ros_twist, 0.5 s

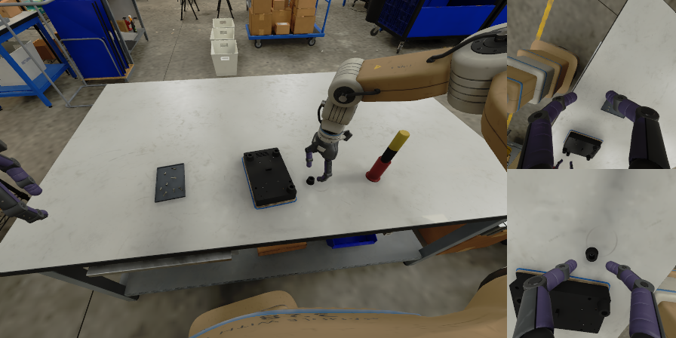R 457 -322 61, 1 2 -100, -99 -12 -1, 44, tips 0 -31 146, 0 30 147. L 370 290 277, 0 1 -100, 90 43 0, 44, tips 0 30 146, 0 -30 146. Base. Head -15 50. Camera 98 -20 580, 62 -17 -77, -26 -97 0

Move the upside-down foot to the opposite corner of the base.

right_twist: {linear: {x: 0.035, y: -0.042, z: 0.087}, angular: {x: -0.01, y: 0.00, z: 0.65}}
right_gripper: {position: 0.050}
right_thumb: {thumb_x: 0.000, thumb_y: -0.003, thumb_z: 0.000}
right_index: {index_x: 0.000, index_y: 0.004, index_z: 0.000}
left_twist: {linear: {x: 0.000, y: 0.000, z: 0.000}, angular: {x: 0.00, y: 0.00, z: 0.00}}
left_gripper: {position: 0.044}
left_thumb: {thumb_x: 0.000, thumb_y: 0.000, thumb_z: 0.000}
left_index: {index_x: 0.000, index_y: 0.000, index_z: 0.000}
cmd_vel: {linear: {x: 0.000, y: 0.000}, angular: {z: 0.000}}
head: {pan: 0.00, tilt: 0.00}
